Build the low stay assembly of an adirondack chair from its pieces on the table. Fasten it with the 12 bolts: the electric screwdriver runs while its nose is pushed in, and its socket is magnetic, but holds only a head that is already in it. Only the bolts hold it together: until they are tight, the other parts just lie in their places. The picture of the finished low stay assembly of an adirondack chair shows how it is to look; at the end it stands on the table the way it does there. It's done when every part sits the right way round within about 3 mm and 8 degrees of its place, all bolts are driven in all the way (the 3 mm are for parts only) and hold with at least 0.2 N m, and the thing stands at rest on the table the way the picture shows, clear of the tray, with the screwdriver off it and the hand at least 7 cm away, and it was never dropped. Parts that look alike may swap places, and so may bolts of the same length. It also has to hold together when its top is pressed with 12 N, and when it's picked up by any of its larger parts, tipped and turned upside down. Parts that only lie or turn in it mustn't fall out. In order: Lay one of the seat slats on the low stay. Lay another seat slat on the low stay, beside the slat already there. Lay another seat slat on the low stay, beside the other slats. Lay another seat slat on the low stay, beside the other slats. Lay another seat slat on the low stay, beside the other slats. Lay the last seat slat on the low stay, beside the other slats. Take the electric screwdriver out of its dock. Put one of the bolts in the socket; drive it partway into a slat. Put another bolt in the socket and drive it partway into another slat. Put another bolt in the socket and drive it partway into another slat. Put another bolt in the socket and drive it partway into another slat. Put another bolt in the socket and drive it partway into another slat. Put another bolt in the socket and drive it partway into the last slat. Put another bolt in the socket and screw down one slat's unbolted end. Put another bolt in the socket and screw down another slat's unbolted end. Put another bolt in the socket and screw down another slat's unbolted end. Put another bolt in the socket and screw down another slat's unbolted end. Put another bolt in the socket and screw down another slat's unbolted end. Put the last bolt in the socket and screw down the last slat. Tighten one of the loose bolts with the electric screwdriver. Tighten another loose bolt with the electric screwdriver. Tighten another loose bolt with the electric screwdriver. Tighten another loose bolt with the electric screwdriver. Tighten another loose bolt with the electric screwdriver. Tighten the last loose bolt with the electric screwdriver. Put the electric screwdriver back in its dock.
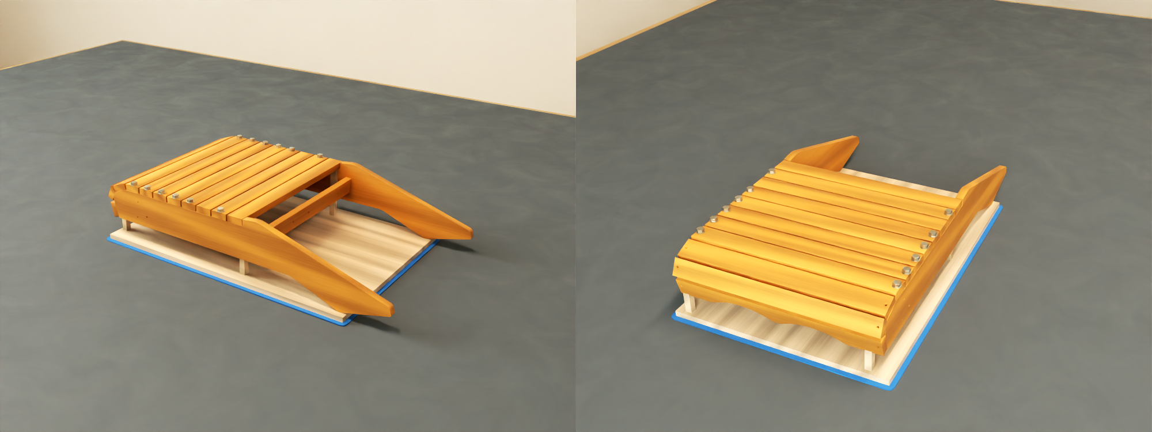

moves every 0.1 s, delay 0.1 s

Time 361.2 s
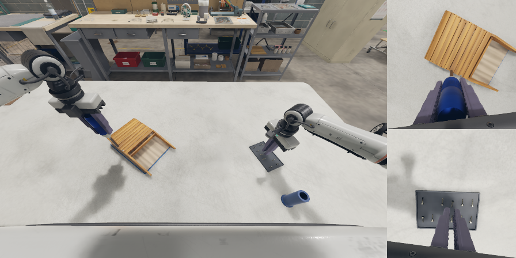C552 R589643325504600502472499596010e623560261 L410604326500600500600500500037e372543261 E500552

hold
hold
hold
Le501508499
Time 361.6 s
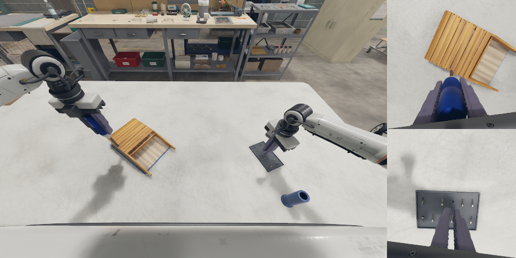C552 R589643325504600502472499596010e623560261 L410604326500600500600500500037e372543261 E500552

hold
hold
hold
hold
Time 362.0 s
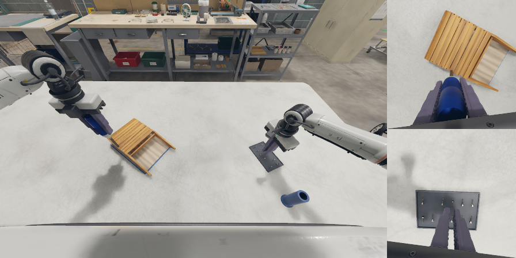C552 R589644325504600502472499596010e623561261 L410604326500600500600500500037e372546261 E500552

hold
hold
hold
hold
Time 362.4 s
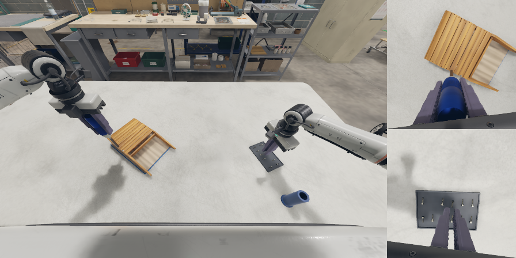C552 R589644325504600502472499596010e623561261 L410604326500600500600500500037e372546261 E500552

hold
hold
hold
hold
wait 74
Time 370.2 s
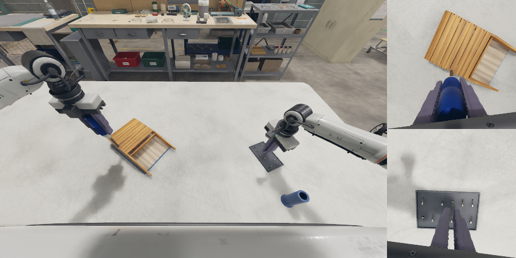C552 R589644325504600502472499596010e623561261 L410604326500600500600500500037e372546261 E500552

hold
hold
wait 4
R499502500500500499500
R497505499
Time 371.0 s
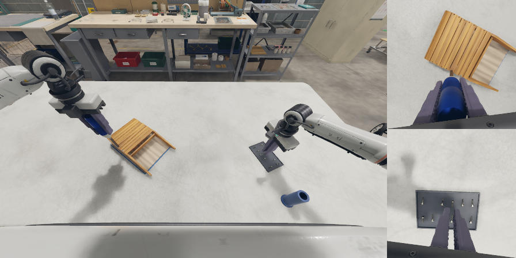C552 R589644325504600502472499596010e623561261 L410604326500600500600500500037e372546261 E500552

R496506499
R497506499501501500500
R499507500
R500507500
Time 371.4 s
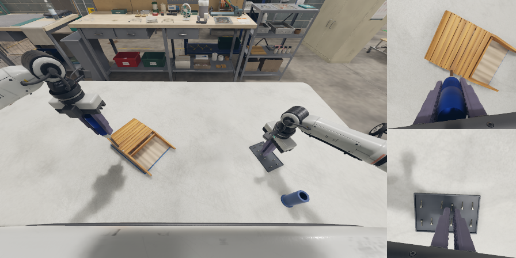C552 R588646324505600502472499596010e622562261 L410604326500600500600500500037e372546261 E500552

R500506500
R500505500
R500504500
R500503500
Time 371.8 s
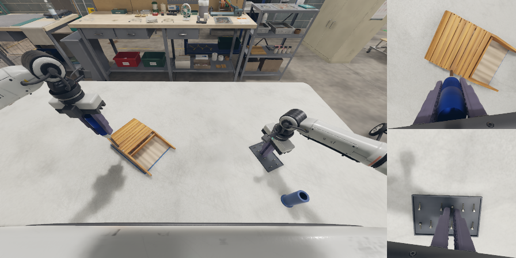C552 R588649324505600503473499596010e622563261 L410604326500600500600500500037e372546261 E500552

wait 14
R500502500500500500491
hold
hold
hold
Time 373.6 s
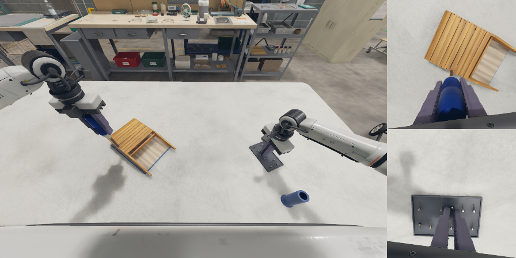C552 R588649324505600502472499596007e622563261 L410604326500600501600500500037e372546261 E500552

hold
hold
hold
hold
hold
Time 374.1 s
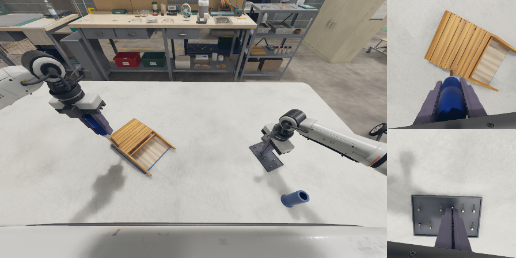C552 R588649324505600503472499596002e622563261 L410604326500600501600500500037e372546261 E500552

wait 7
R500499500 L499500500
R498494499 L501495499
R490485498500501504500 L506484498
R480479495500502510500 L514473496
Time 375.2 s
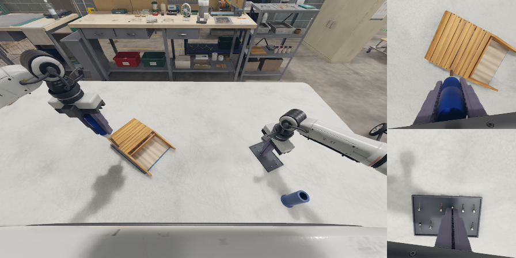C552 R588648324505600503472499596002e622562261 L410604326500600500600500500037e372545260 E500552

R473484492499502514500 L528477493
R467491491499502517500 L540488490
R464493492499503518500 L544492490
R464493491499503518500 L544492489
